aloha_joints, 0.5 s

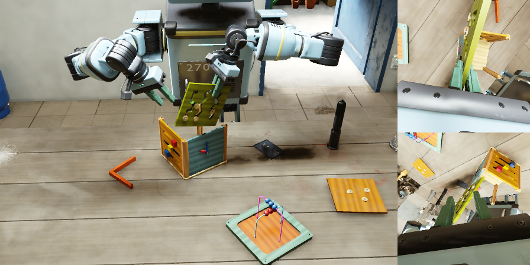R joints 111 42 -67 87 -59 96 73, 489 -159 403, -20 54 -82, -38 -81 -44, 38. L joints 120 26 -78 117 102 -80 30, 375 1 360, 5 -34 -94, -89 -44 11, 7. Torso joints 457. Base. Camera 1605 -61 1049, -82 0 -57, 2 100 -2
[2.101, 0.461, -1.370, 2.044, 1.776, -1.405, 0.521, 0.06, 1.939, 0.726, -1.166, 1.526, -1.032, 1.676, 1.281, 0.34, 0.457, 0.000, 0.000, 0.000]

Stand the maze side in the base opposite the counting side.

[2.127, 0.291, -1.365, 1.971, 1.889, -1.614, 0.035, 0.00, 1.942, 0.726, -1.164, 1.528, -1.031, 1.678, 1.283, 0.34, 0.456, 0.000, 0.000, 0.000]
